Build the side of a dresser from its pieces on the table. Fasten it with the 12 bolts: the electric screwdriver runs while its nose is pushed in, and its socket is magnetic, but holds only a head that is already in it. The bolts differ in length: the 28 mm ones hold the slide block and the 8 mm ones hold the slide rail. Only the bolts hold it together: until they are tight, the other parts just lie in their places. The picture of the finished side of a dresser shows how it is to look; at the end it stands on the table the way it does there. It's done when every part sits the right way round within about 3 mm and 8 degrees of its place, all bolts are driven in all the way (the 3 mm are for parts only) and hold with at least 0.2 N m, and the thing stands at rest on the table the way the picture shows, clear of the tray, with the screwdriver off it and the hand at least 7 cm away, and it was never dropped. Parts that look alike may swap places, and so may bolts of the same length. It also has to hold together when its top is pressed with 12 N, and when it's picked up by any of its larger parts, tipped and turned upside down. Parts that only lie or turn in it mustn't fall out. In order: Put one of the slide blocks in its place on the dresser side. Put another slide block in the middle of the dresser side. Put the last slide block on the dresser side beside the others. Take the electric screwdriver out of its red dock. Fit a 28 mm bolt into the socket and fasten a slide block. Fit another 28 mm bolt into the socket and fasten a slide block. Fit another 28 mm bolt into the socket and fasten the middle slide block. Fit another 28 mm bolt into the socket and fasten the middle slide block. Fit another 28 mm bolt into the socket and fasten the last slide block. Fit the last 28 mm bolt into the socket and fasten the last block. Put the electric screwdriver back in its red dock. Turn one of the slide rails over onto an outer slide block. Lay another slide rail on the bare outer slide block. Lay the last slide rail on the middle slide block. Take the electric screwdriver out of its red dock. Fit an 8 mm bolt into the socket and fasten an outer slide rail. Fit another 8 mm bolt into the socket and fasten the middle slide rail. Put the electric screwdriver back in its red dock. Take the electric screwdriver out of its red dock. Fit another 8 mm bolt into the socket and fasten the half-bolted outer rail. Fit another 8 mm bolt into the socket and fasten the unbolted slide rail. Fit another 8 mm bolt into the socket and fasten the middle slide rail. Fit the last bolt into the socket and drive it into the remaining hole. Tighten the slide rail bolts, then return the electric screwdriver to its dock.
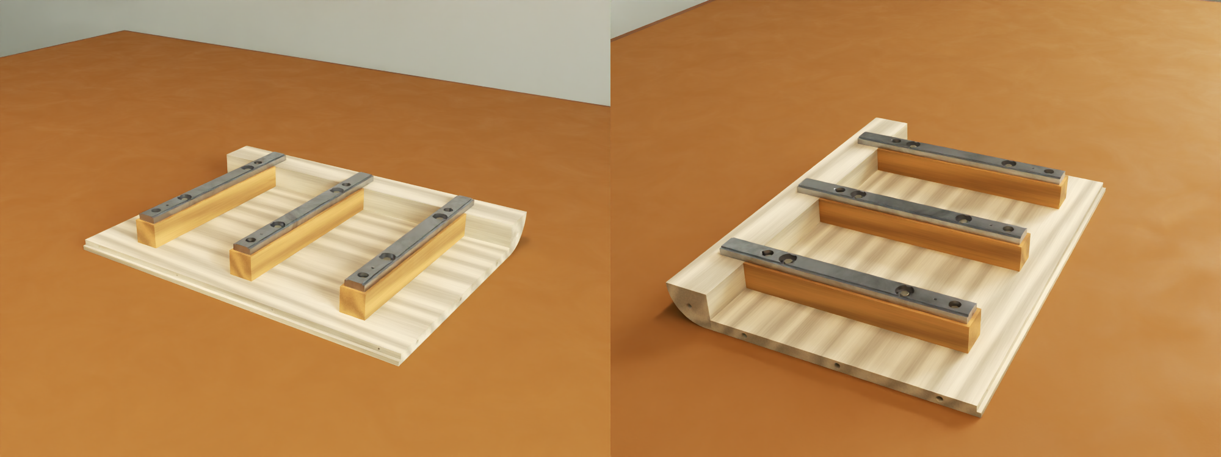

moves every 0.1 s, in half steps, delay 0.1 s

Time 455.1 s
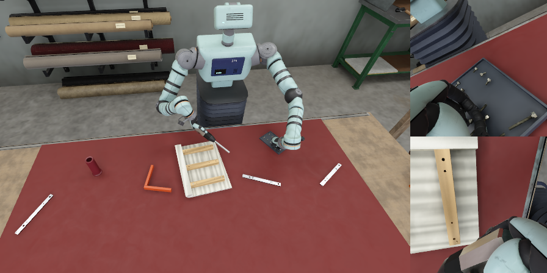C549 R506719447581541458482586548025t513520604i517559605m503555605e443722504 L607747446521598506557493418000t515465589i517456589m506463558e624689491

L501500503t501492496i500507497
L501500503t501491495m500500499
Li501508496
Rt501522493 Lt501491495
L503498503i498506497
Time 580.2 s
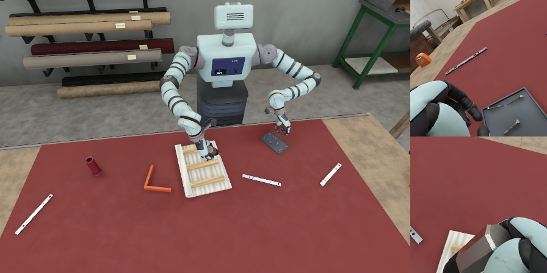C549 R511692397542578547500552415025t511520604i519559605m503555606e462655465 L611732460488598482423503564003t514472591i515450592m506463562e660687527

R474476510480474511500t505519495
R472478514479474508500
R472478518477474507500
R472478518477476507500e459490517
R468478516477476507500t504520494
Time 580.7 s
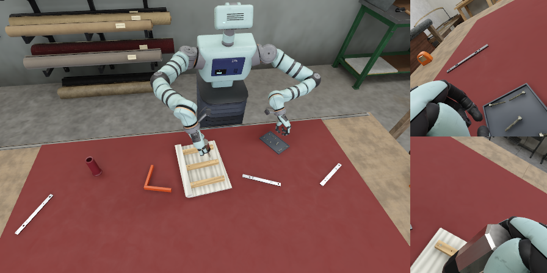C549 R503688399524590537518534408025t513519604i519559605m503555605e452653468 L612733461489598482423503563003t514472591i515450592m506463562e660687527

R465480519477476507500 L501496503
R461484522475476506500
R461484522473476506500
R461488522476478505500
R463494523477480503500
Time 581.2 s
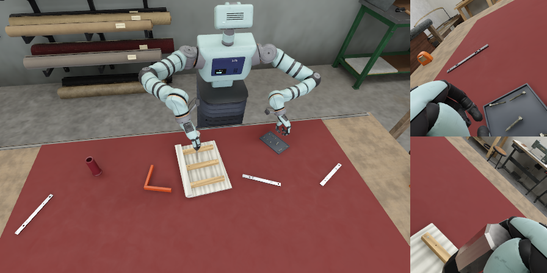C549 R493685404511598518537513408025t513519604i519559605m503555605e437652475 L612733461489598482423503563003t514472591i515450592m506463562e660687527

R470502517482482501500
R477508512487488501500
R488512508493494501500
R497510507
R500504504
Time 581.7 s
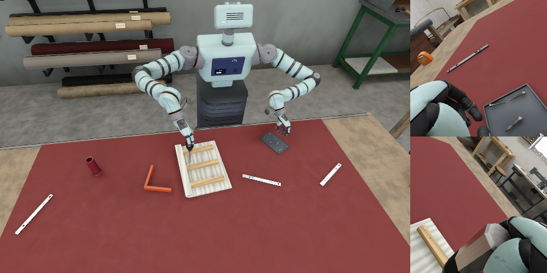C549 R487688406508600506548501412025t513519604i519559605m503555605e427655482 L612733461489598482423503563003t514472591i515450592m506463562e660687527

hold
hold
hold
hold
hold
hold
